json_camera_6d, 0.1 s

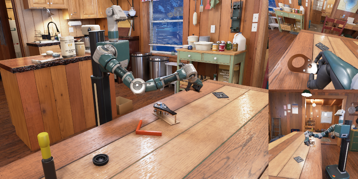R 388 5 1488, -15 74 65, 87 -21 44, 23, tips 16 21 107, 17 73 108, 7 45 63, -10 43 56, -22 41 51. Base. Camera 558, -4 -95 -30
{"arm": {"position": [0.388, 0.005, 1.488], "rotation": [-0.463, -0.637, 0.617, 0.874, -0.212, 0.438], "gripper": 0.023, "thumb": [0.016, 0.021, 0.107], "index": [0.017, 0.073, 0.108], "middle": [0.007, 0.045, 0.063], "ring": [-0.010, 0.043, 0.056], "little": [-0.022, 0.041, 0.051]}, "base": [0.000, 0.000, 0.000]}

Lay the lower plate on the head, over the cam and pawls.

{"arm": {"position": [0.387, 0.003, 1.488], "rotation": [-0.463, -0.637, 0.616, 0.874, -0.211, 0.438], "gripper": 0.008, "thumb": [0.017, 0.030, 0.104], "index": [0.017, 0.064, 0.105], "middle": [0.007, 0.045, 0.063], "ring": [-0.011, 0.042, 0.056], "little": [-0.021, 0.041, 0.051]}, "base": [-0.006, -0.054, 0.001]}
